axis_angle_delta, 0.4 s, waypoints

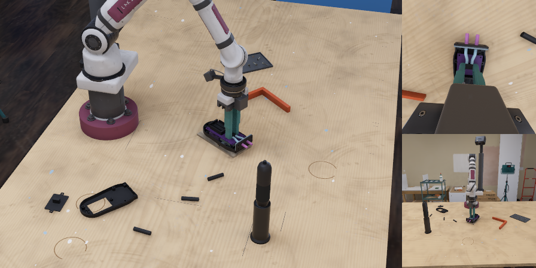R 371 -15 47, 0 1 -100, -52 -85 -1, 15. Camera 686 -1460 1160, -21 77 -60, 96 26 -1

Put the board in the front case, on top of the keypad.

position: -0.2 0.1 -0.4; gripper: 0.0
